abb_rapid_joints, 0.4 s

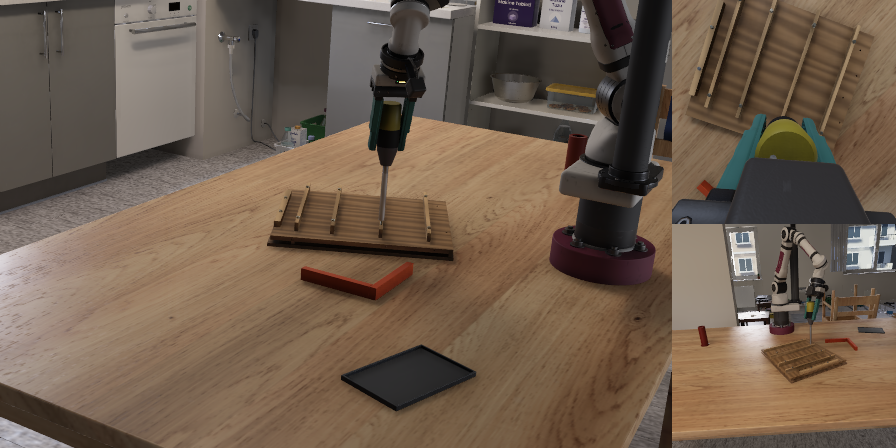R joints -32 19 110 -40 60 82, 356 135 180, 20 -24 -95, -77 -64 0, 38. Camera -309 1556 567, 44 -84 -32, -87 -49 6
MoveAbsJ [-32.3,19.1,109.9,-39.6,59.6,81.6], vmax, fine, tool0;
g_MoveTo 37.6;

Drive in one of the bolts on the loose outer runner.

MoveAbsJ [-32.3,19.4,110.1,-39.6,59.1,82.0], vmax, fine, tool0;
g_MoveTo 27.6;
